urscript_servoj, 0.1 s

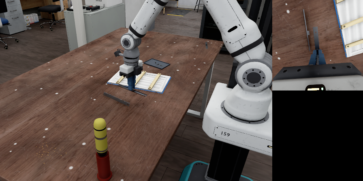R joints 92 33 114 0 34 8, 40 -482 78, 0 0 -100, -98 19 0, 7. Torso joints 463. Base. Camera 856 -45 603, -77 -39 -51, -45 89 0
servoj([1.6138, 0.5716, 1.9852, 0.0020, 0.5962, 0.1424])
rq_move(240)
set_torso([0.463])
set_base([0.000, 0.000, 0.0000])

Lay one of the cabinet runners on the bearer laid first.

servoj([1.7072, 0.5712, 1.9951, -0.0107, 0.5820, 0.3389])
rq_move(255)
set_base([0.000, 0.000, 0.0001])
